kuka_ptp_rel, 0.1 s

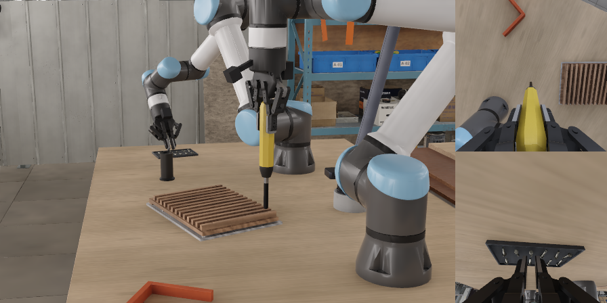R joints -58 30 98 91 82 -170, 446 -724 37, -20 58 -79, -95 -33 0, 12. L joints -4 -38 121 84 90 18, 301 301 303, 0 -1 -100, 37 -93 1, 29. Camera 569 1569 539, -14 -96 -23, -99 15 0

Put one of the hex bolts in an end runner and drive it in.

L: GRIP(19.4)
